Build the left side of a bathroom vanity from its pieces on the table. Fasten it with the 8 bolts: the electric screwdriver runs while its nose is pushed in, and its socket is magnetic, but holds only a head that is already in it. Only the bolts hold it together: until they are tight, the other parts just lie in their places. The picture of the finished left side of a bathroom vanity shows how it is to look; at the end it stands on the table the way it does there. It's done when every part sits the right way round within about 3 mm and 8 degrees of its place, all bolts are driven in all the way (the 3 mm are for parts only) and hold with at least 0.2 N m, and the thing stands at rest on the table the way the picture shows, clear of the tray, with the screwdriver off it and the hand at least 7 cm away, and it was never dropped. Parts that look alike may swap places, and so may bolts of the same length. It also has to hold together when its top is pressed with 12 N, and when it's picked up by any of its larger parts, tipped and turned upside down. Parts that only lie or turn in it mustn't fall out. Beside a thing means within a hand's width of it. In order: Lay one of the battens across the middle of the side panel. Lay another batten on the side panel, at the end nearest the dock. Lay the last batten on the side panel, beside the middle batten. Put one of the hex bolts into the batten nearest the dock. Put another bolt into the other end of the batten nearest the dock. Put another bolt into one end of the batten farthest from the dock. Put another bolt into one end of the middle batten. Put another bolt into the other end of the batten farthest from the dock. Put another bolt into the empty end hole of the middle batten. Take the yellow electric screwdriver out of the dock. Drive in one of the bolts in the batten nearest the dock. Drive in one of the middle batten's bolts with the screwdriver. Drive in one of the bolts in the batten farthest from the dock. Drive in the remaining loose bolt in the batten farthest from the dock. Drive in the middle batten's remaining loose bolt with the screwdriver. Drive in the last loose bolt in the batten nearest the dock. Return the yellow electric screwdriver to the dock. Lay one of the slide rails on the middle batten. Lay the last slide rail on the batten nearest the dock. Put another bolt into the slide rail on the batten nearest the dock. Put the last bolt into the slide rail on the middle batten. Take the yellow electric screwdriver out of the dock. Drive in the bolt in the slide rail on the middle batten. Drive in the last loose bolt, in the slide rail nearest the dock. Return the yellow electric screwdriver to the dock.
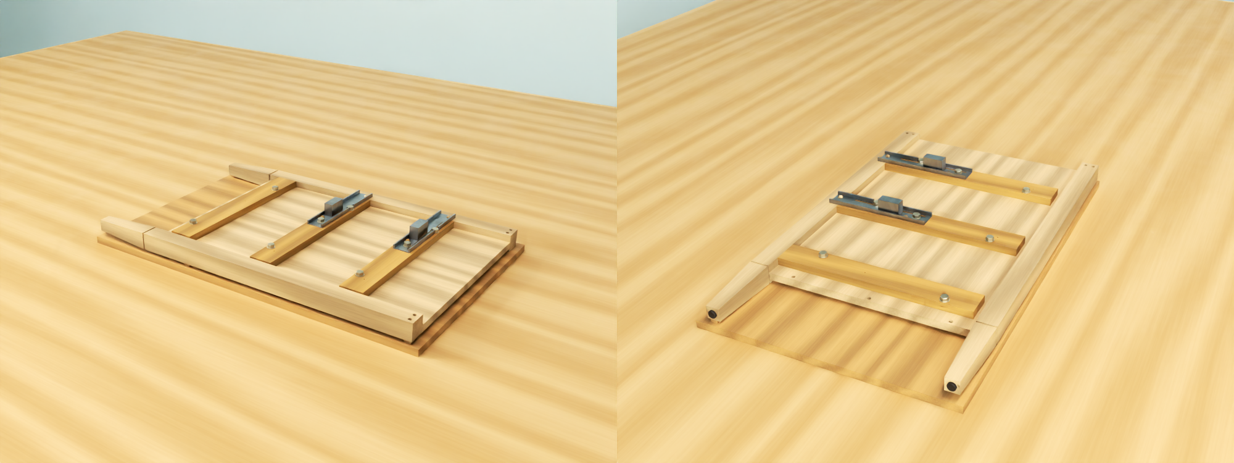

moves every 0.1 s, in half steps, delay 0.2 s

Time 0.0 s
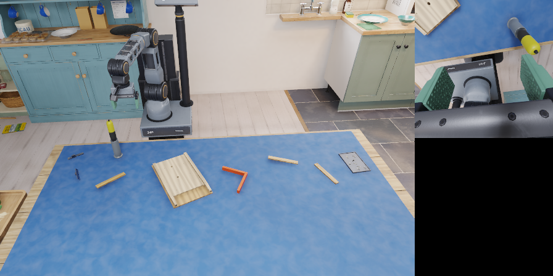C538 R400684552499600500400499495094e419632634

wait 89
R500490500e500490500
R500474500e500476500
R500460500e500460500
R500456500e500452500
R500460500e500454500
R500472500
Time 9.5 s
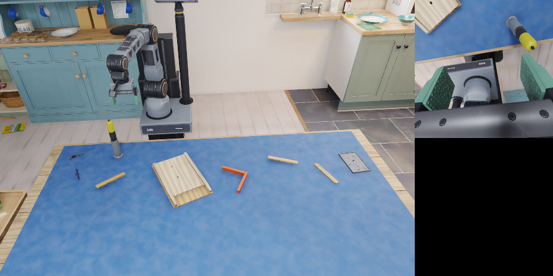C538 R400678552499600500400499495094e419628634

R500486500e500486500
hold
hold
hold
hold
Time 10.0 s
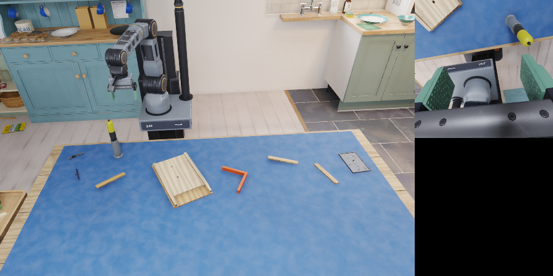C538 R400673552499600500400499495094e419621634

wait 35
R498502499500500500482
R497512495503504500500
R493526489507508498500
R489542481508514496500
R484554475511518496500
R478566470514522496500
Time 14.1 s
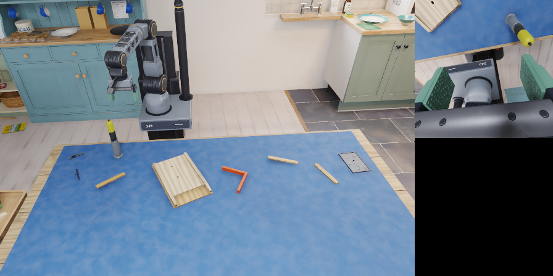C538 R400676551499600503400499498094e418621632

R473576466515524494500
R476582463516528492500
R480584464518528494500
R480586464518528494500
R478586467518528494500
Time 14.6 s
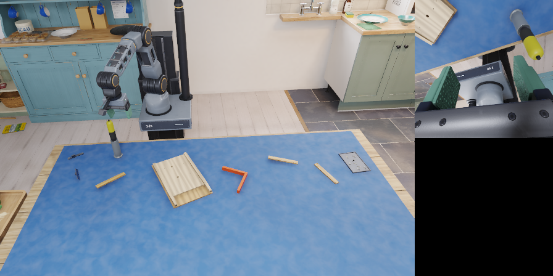C538 R394694543507599515402504519076e413625615

R476586466516530492500
R476584463516530492500
R475586460518528494500
R475586460518528494500
R477582464515526494500
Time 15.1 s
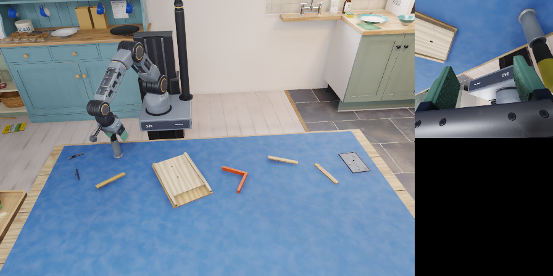C538 R389714535518595526410505542076e404636594

R479576468512524494500
R485568473512520494500
R490558477511518496500
R489548481510516497500
R490538484507512498500
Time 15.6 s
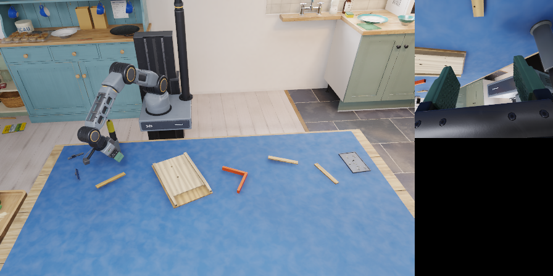C538 R382737525532588535424502565076e395656577

R491528488504510498500
R496520492504506498500
R498512496
hold
hold
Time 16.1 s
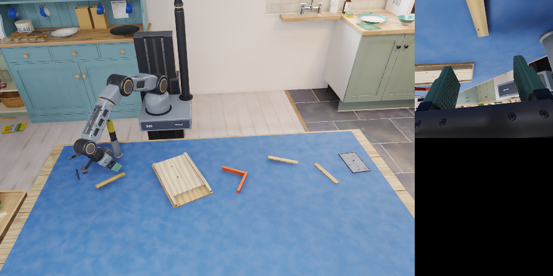C538 R380747521537585537431499572076e391667572

hold
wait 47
R500500500499502502462
R498504499493502505500
R498510499489500511500
R496520499481500521500
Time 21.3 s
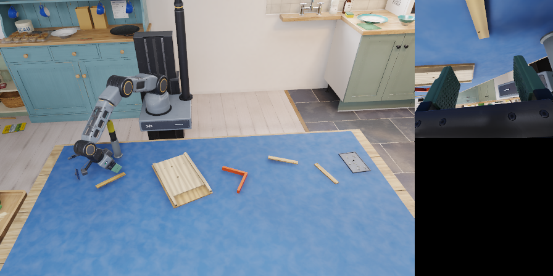C538 R380748521537585537431499573076e391667572

R492526497475500529500
R491532495470500532500
R491540495467500535500
R491542498467502535500
R494540498471502530500
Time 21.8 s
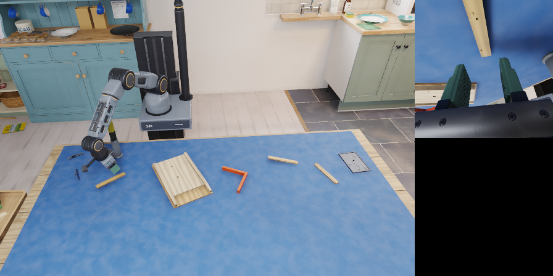C538 R379753520519596520432499573038e395658576

R495538496479500524500
R497538495485500516500
R498534496
R500526497498500503462
R500514497
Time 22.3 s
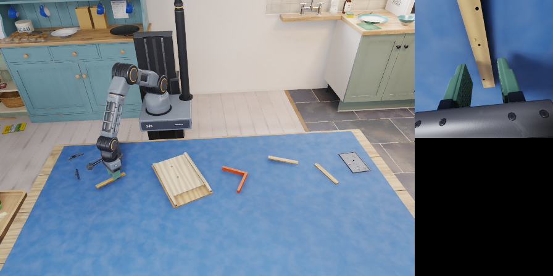C538 R377764519495600497432499573038e399654577

hold
hold
hold
hold
hold
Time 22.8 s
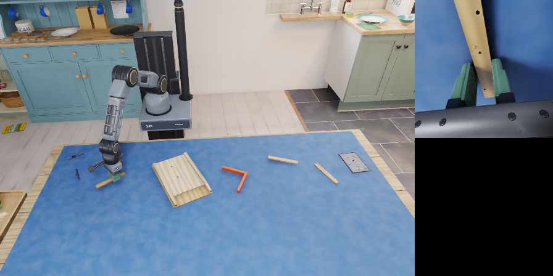C538 R377768519494600496432499573020e399656576

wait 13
R498492499
R498478499
R504462501497500500500
R519450502497502500500
R541446499497504500500
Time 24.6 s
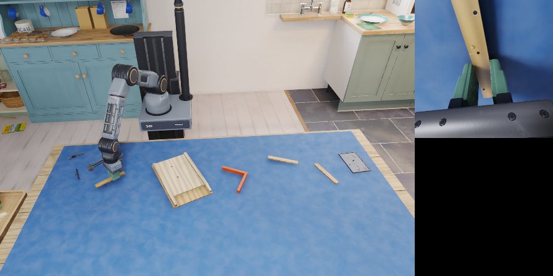C538 R377765519494600496432499573020e399655576

R568450498497508498500
R587460500498508496500
R596468502500508497500
R602476504501510496500
R603482508501510496500
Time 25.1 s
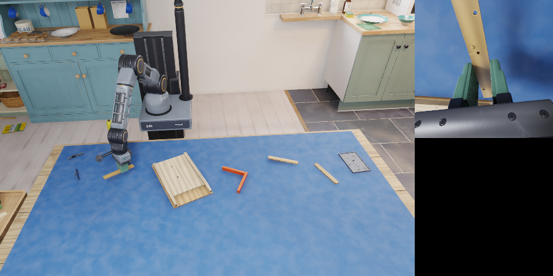C538 R390753518494600493436502576020e407646582

R603488508501508496500
R605494506502508494500
R606500505502508494500
R606504502501508496500
R605506499502508497500
